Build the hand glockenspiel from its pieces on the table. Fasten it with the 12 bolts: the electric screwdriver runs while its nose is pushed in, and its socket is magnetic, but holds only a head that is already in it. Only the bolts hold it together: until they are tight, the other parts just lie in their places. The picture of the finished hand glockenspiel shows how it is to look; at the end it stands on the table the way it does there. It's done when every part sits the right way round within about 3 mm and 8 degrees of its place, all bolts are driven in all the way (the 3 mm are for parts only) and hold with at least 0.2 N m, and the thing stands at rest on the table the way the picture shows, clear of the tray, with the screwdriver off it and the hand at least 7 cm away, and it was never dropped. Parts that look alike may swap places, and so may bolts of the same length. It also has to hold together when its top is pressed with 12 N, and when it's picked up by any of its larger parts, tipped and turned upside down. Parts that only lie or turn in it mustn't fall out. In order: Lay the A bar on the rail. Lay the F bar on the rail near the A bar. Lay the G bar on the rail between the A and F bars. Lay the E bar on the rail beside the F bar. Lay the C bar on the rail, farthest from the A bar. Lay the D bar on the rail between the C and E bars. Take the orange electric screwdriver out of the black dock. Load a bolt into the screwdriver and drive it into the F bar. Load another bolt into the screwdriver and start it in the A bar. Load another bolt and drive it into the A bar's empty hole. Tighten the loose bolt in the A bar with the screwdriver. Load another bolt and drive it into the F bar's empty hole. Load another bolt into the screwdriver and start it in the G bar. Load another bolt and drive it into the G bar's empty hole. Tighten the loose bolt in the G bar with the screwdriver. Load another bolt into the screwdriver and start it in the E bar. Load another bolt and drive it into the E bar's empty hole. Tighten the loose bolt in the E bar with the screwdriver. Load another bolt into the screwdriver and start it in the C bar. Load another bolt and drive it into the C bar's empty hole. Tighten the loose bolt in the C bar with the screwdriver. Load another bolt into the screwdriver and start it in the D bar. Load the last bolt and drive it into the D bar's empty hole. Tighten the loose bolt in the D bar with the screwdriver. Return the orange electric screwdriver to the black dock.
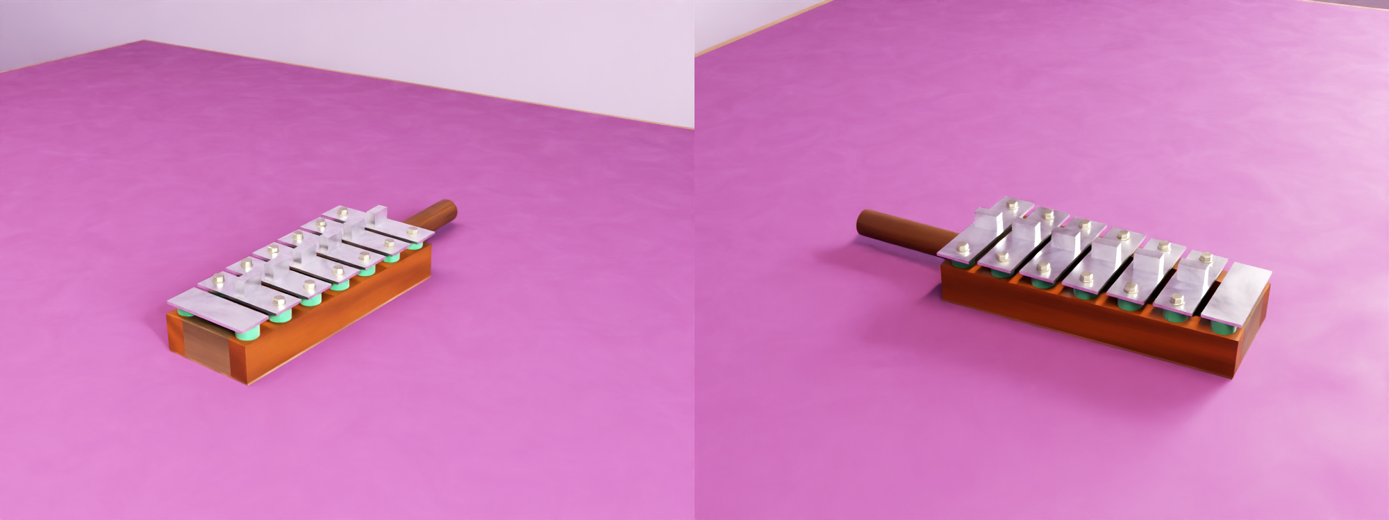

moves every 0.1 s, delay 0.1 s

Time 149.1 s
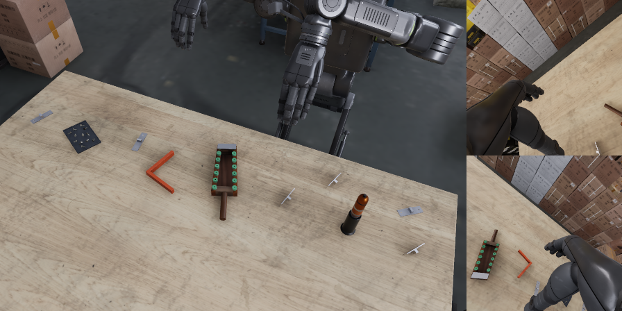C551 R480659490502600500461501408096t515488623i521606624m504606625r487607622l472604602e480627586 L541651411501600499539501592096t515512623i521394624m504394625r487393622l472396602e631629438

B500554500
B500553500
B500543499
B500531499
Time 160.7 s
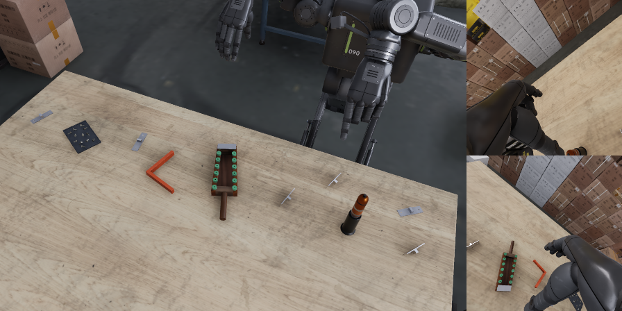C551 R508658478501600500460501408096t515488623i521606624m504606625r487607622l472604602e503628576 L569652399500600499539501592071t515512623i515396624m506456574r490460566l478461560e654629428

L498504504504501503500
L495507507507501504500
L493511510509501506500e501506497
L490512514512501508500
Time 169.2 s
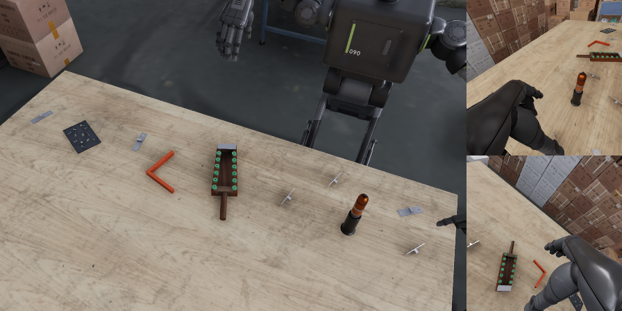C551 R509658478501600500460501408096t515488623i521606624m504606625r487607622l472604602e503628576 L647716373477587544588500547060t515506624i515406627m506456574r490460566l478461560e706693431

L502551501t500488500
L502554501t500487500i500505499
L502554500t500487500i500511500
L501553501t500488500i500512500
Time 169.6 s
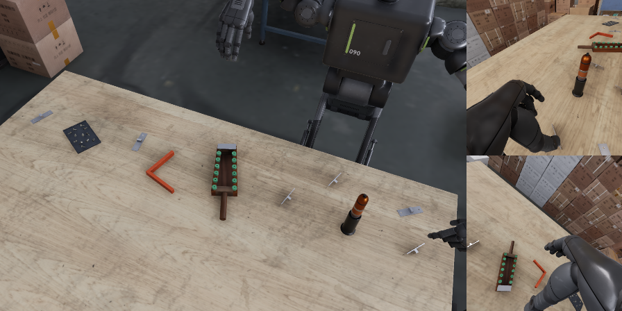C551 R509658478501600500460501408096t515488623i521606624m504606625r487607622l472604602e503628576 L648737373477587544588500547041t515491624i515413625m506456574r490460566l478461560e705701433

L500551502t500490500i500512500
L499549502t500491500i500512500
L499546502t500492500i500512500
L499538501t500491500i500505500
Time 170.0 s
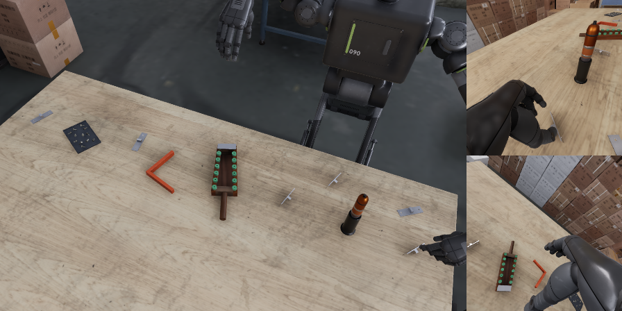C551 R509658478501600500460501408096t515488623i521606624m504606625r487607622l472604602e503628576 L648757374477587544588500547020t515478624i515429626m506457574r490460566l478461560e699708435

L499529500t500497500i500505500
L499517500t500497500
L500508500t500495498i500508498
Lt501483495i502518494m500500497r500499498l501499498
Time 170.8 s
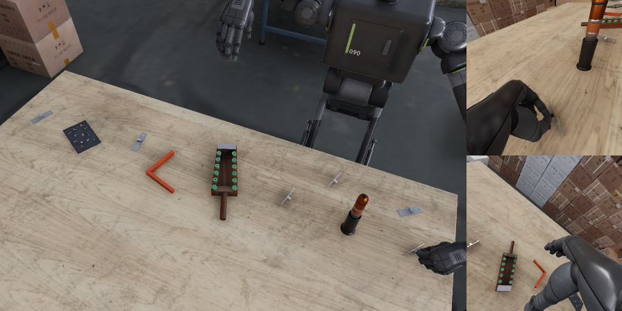C551 R509658478501600500460501408096t515488623i521606624m504606625r487607622l472604602e503628576 L647769374477587544588500547000t516459621i517449621m506457571r490460563l479460557e694710434

hold
Lt500505501i499495501m500500501r500500501
Ll500501501
hold
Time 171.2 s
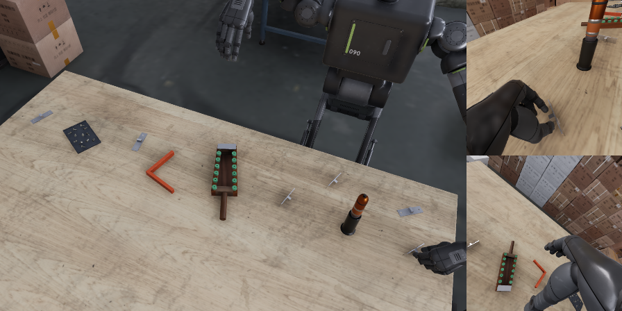C551 R509658478501600500460501408096t515488623i521606624m504606625r487607622l472604602e503628576 L647769374477587544588500547010t515471624i515436626m506456574r490460566l479461560e694710434

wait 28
Lt500502500i500498500
Lt500504500i500496500
hold
hold
hold
hold
Lt500496500i500503500
Lt501493499i501508498r500500499l500500499
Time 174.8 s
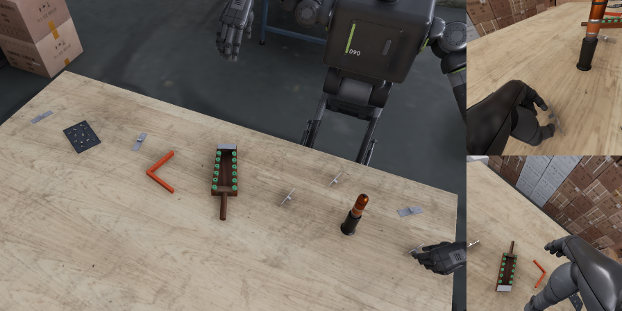C551 R509658478501600500460501408096t515488623i521606624m504606625r487607622l472604602e503628576 L647769374477587544588500547014t515474624i515433626m506456574r490460566l479461560e694710434

Lt501483496i502517495m500500497r500500497l501499498
Lt500499500i499500500m500500501r499500500l500499500
Lm500500501r500500501l500500501
Lt499508502
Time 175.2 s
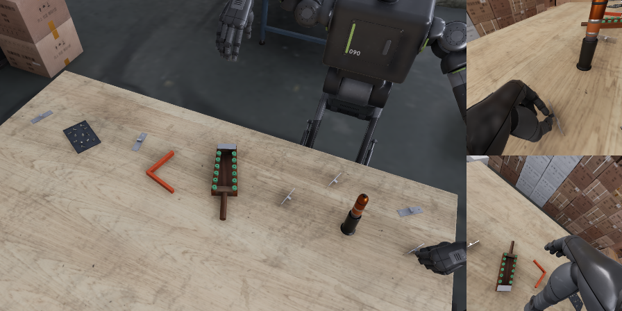C551 R509658478501600500460501408096t515488623i521606624m504606625r487607622l472604602e503628576 L647769374477587544588500547004t515467624i515439625m506457574r490460565l479461559e694710434

hold
Li500499500
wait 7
L499500500
L499502501500499500500
L499504502
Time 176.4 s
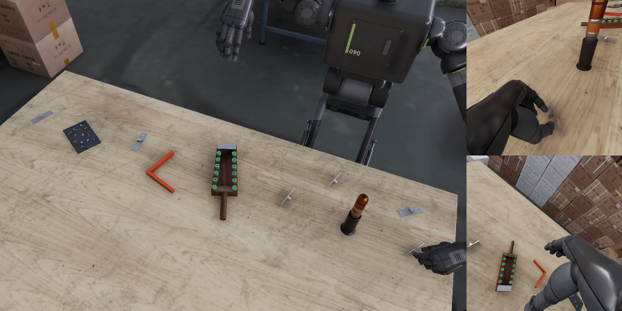C551 R509658478501600500460501408096t515488623i521606624m504606625r487607622l472604602e503628576 L647769374477587544588500547009t515471624i515436625m506456575r490460566l478461560e694710434

L500506503
L499506503
L499505502
L499503501
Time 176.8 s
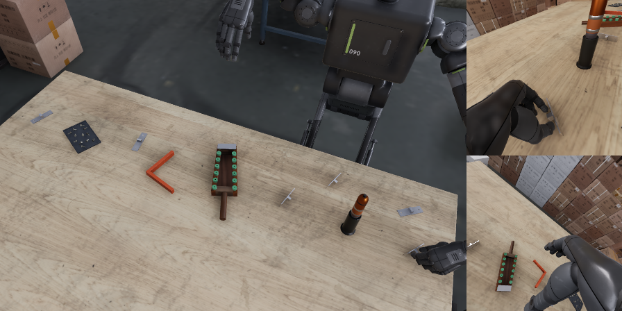C551 R509658478501600500460501408096t515488623i521606624m504606625r487607622l472604602e503628576 L647771375476587544588500548009t515471624i515436625m506456575r490460566l478461560e694711435

L500501501
hold
hold
Lt500497500i500502500
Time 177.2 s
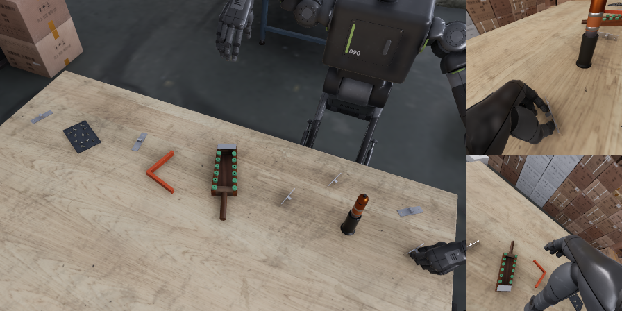C551 R509658478501600500460501408096t515488623i521606624m504606625r487607622l472604602e503628576 L647772375476587544588500548009t515471624i515436625m506456575r490460566l478461560e694711435

Lt500495500i500505500
Lt500495500
Lt500495500i500505500
Lt500496500i501505500
Lt500496500i501505500
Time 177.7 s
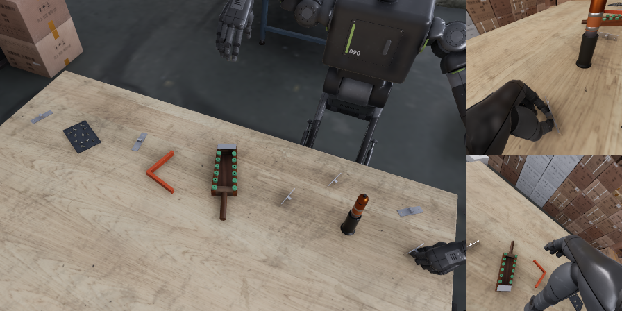C551 R509658478501600500460501408096t515488623i521606624m504606625r487607622l472604602e503628576 L647772375476587544588500548001t515465624i516442626m506456575r490460566l478461560e694711435

Lt500496500i501505500
Lt500497499i500503499
Lt501495498i501506498m500500497r500500498l501500498
L500499500498500499500r500500497l501500497
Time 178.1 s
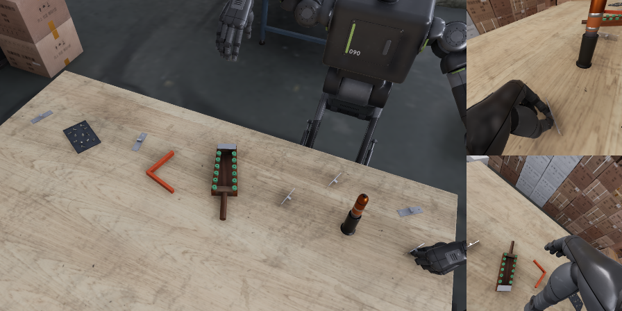C551 R509658478501600500460501408096t515488623i521606624m504606625r487607622l472604602e503628576 L647772375476587544588500548000t515464625i516444626m506456574r490460566l478461560e694711435

L500498501496500498500t501492498i501508498m500500497
L500496502492500496500m500500497r500500497l500500497e522501510
L499495503488500494500i501507498m500500497r500500497
L499494504486500492500m500500497l500499498
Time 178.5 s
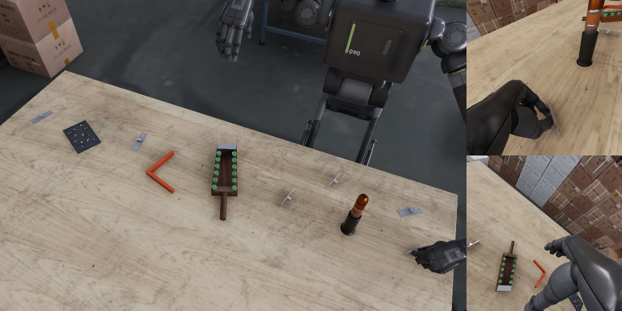C551 R509658478501600500460501408096t515488623i521606624m504606625r487607622l472604602e503628576 L647771375480591537588500548000t515463625i516445626m506456570r491460562l479461556e702712439

L498494503484500492500m500500497r499499498l500499498
L498494503483500491500
L498496504483500491500t501493498l500499499
L498497503482500491500r500499499
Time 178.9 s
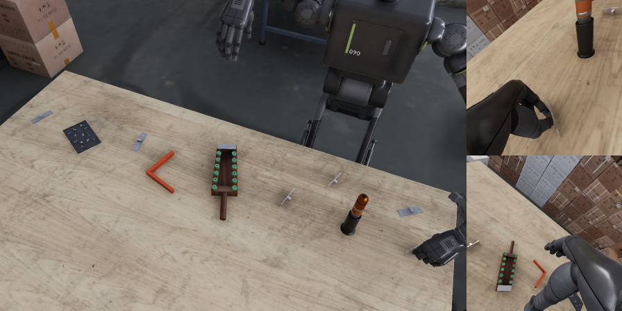C551 R509658478501600500460501408096t515488623i521606624m504606625r487607622l472604602e503628576 L647770375492599515588500548000t515463625i516444626m506456567r490459560l478460554e711711444

L498498503482500491500
L498499503482500491500
L498500504483500491500
L499500503483500491500
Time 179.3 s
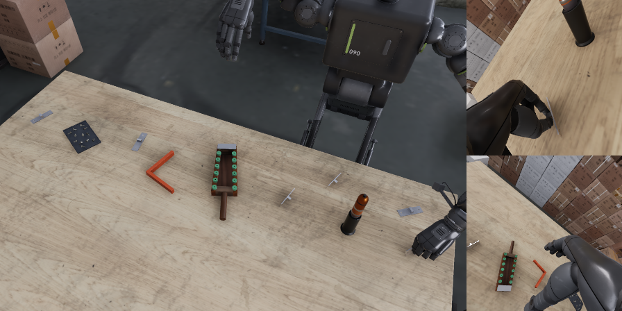C551 R509658478501600500460501408096t515488623i521606624m504606625r487607622l472604602e503628576 L646769376505599490588501548000t515463625i516445626m506456567r490459559l478459554e717710448

L498501504482500491500
L498501503482500491500
L498500503482500490500
L499500502483500491500
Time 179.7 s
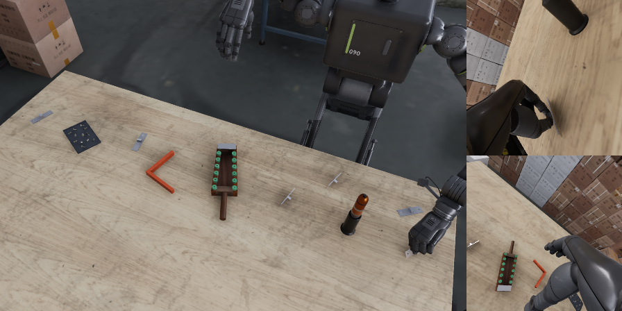C551 R509658478501600500460501408096t515488623i521606624m504606625r487607622l472604602e503628576 L646769376517592466588501547000t515463625i516445626m506456567r490459559l478459554e719713452

L499501502484500492500
L499503502488500493500
L499502501493500496500
L499503501500500500500
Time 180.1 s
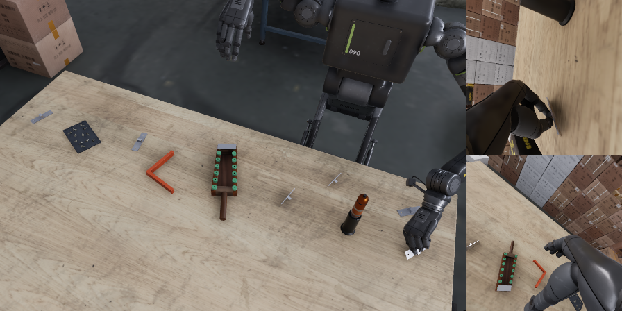C551 R509658478501600500460501408096t515488623i521606624m504606625r487607622l472604602e503628576 L646770376526582449588502547000t515463625i516445626m506456567r490459559l478459554e718718456

L500503501507500503500
L500503501513500506500
L500503500516500508500
L500502498517500509500
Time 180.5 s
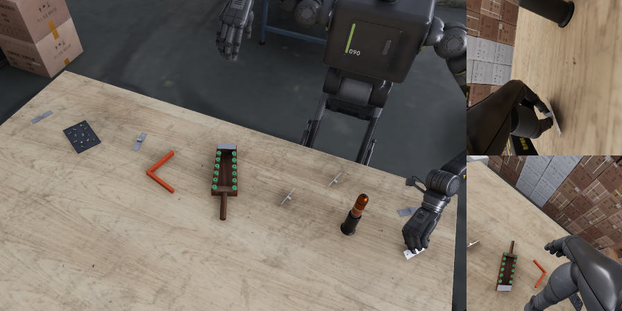C551 R509658478501600500460500408096t515488623i521606624m504606625r487607622l472604602e503628576 L645771377521588458588501547000t515463624i516445626m506456567r490459559l478459554e718714453

L501501498517500509500
L502500497517500509500
L502500497517500509500
L502500497516500509500
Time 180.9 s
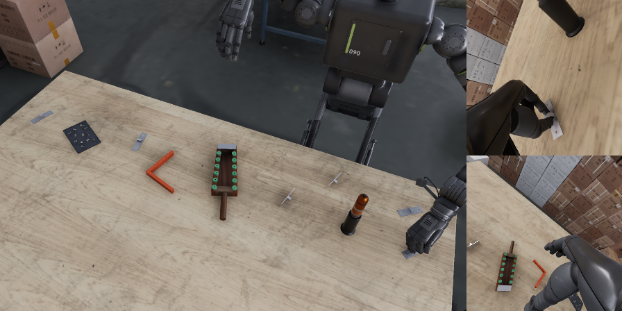C551 R509658478501600500460500408096t515488623i521606624m504606625r487607622l472604602e503628576 L645772378510598480588501548000t516462624i516445626m506456567r490459559l478459554e718710449

L502500497514500508500
L501500498510500506500
L500499499506500503500
L500498499503500501500
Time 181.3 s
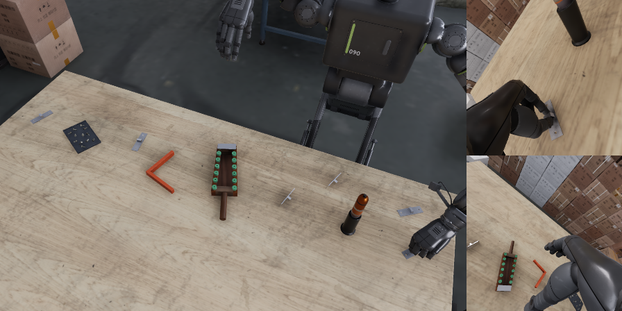C551 R509658478501600500460501408096t515488623i521606624m504606625r487607622l472604602e503628576 L645772377500600497588501548000t516462624i516445626m506456567r490459559l478459554e716710446

L500496499
L500495500
L500494500
L500494500
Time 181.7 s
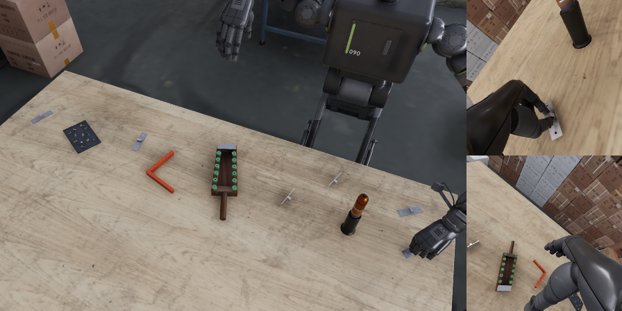C551 R509658478501600500460501408096t515488623i521606624m504606625r487607622l472604602e503628576 L646770377500600499588501548000t516462624i516445626m506456567r490459559l478459554e716709446

L499495500
L500496500
L500498500
hold
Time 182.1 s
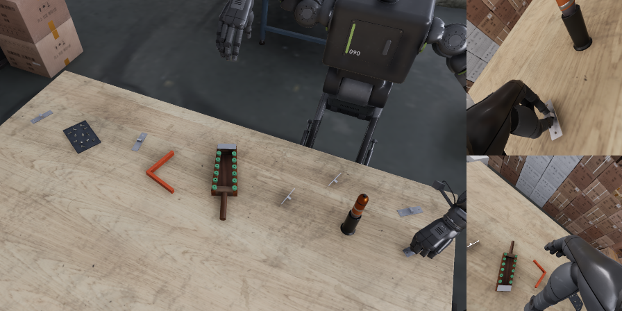C551 R509658478501600500460501408096t515488623i521606624m504606625r487607622l472604602e503628576 L645769377500600499588501548000t516462624i516445626m506456567r490459559l478459554e716709446

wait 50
L500498500
L500493500
L500486500
L499477501
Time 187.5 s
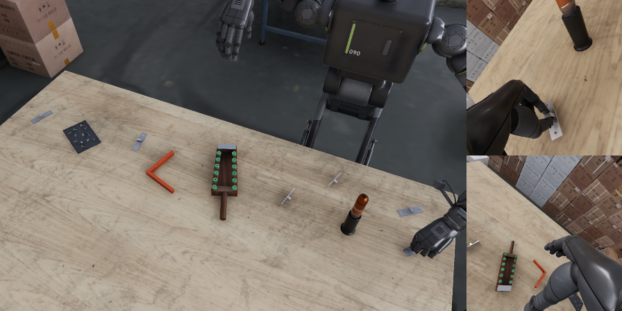C551 R509658478501600500460501408096t515488623i521606624m504606625r487607622l472604602e503628576 L645767377500600499588501548000t516462624i516445626m506456567r490459559l478459554e717708446

L499468501
L500460500
L501456499
L500456498
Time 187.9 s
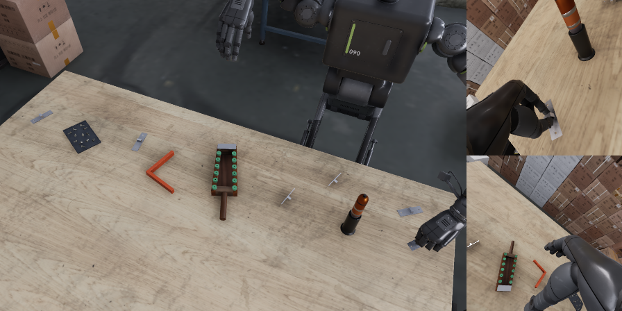C551 R509658478501600500460501408096t515488623i521606624m504606625r487607622l472604602e503628576 L645754378500600499588501548000t516462624i516445626m506456567r490459559l478459554e720703444

L500456498
L500456499
L501455501
L501454501
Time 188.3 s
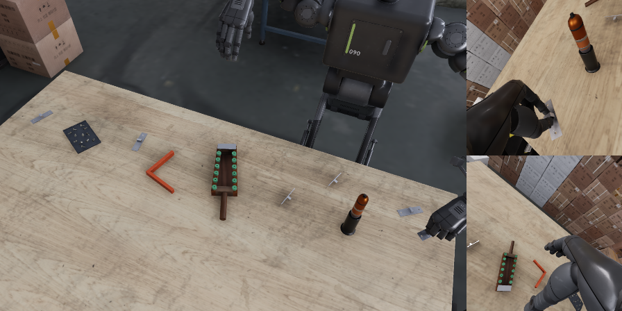C551 R509658478501600500460501408096t515488623i521606624m504606625r487607622l472604602e503628576 L645736377500600499588501548000t516462624i516445626m506456567r490459559l478459554e721697442

L500454501
L500458501
L500464501
L500473500e499489495
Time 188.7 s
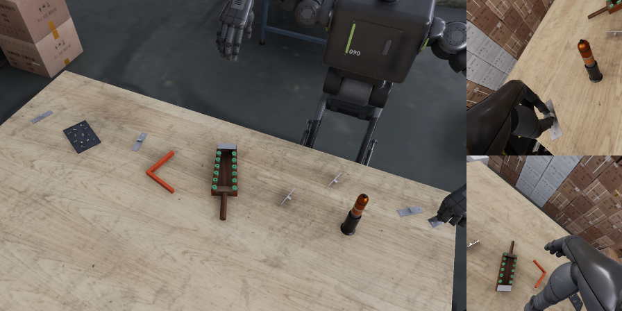C551 R509658478501600500460501408096t515488623i521606624m504606625r487607622l472604602e503628576 L646719378500600499588501548000t516462624i516445626m506456567r490459559l478459554e720692439

L499483500
L500493500
hold
hold
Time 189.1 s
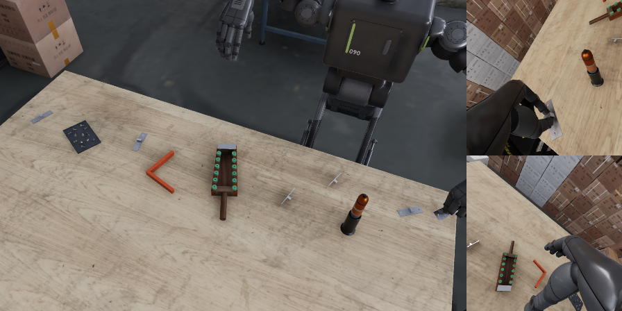C551 R509658478501600500460501408096t515488623i521606624m504606625r487607622l472604602e503628576 L645713378500600499588501548000t516462624i516445626m506456567r490459559l478459554e720689438

hold
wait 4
B500497500
B500490500
B500480500
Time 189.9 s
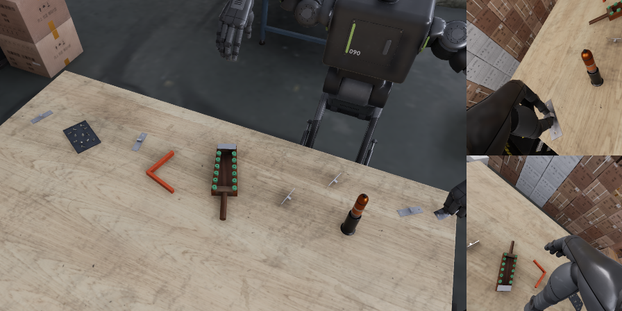C551 R508658478501600500460501408096t515488623i521606624m504606625r487607622l472604602e502628577 L645713378500600499588501548000t516462624i516445626m506456567r490459559l478459554e718689439

L496498502500500500500 B500469500
B500460500
B500453500
B501447500
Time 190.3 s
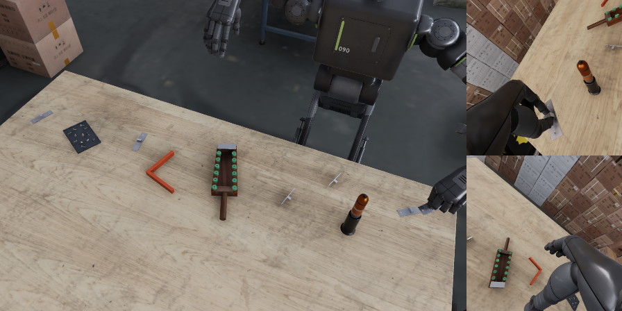C551 R495658484501600500460501408096t515488623i521606624m504606625r487607622l472604602e486629584 L631713384499600499588501548000t516462624i516445626m506456567r490459559l478459554e703690445

B501442500
B500440500
B500438500
B500439500
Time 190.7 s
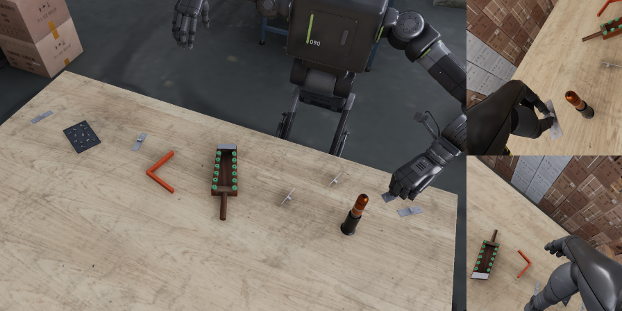C551 R471658494501600500460501408096t515488623i521606624m504606625r487607622l472604602e462628594 L608713394499600499588501548000t516462624i516445626m506456567r490459559l478459554e679690456

B500443499
B500447499
B501454500
L503500498 B501460500
